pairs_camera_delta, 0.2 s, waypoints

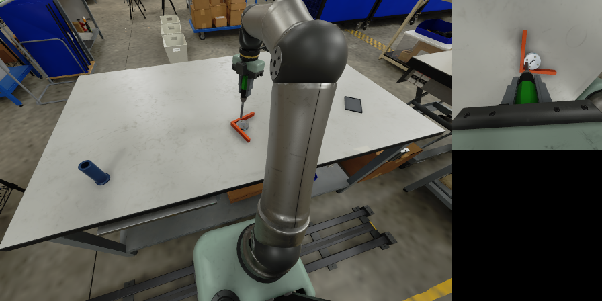R 75 -234 660, -3 67 74, 70 54 -46, 27. Base. Camera 550, 0 -60 -80

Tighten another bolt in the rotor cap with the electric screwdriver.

position x=-3 y=+1 z=-2 rotation rx=+2.5 ry=-7.7 rz=-11.1 grip=-27
